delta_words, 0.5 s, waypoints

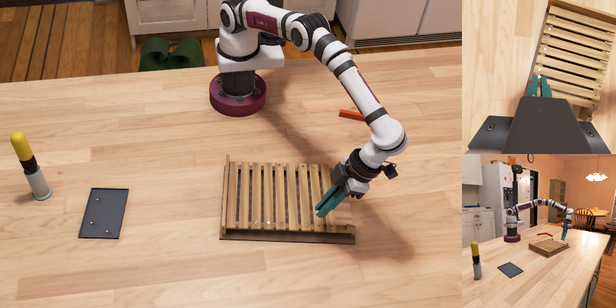R 205 903 661, -42 91 -4, -13 -1 99, 6. Camera 995, 0 74 68, 100 0 0

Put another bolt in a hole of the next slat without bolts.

R right 10 down 27 near 3 tipnear 1 close 2
